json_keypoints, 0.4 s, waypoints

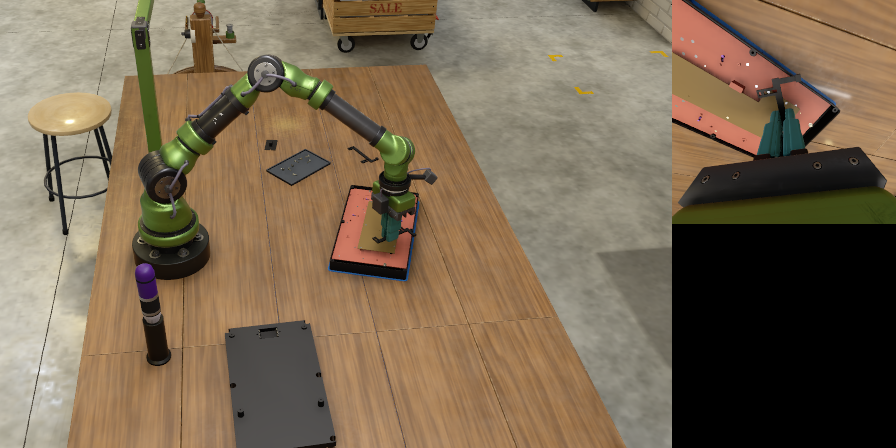R 489 -54 827, 0 0 -100, 44 -90 0, 7. Camera 143 -1389 1902, 13 78 -61, 99 -14 3
{"arm": {"points": [488.6, -54.3, 946.5, 482.6, -42.1, 826.5, 494.7, -66.5, 826.5]}}

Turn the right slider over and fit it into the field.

{"arm": {"points": [520.2, 16.8, 945.1, 510.6, 24.1, 825.1, 529.8, 9.1, 825.1]}}
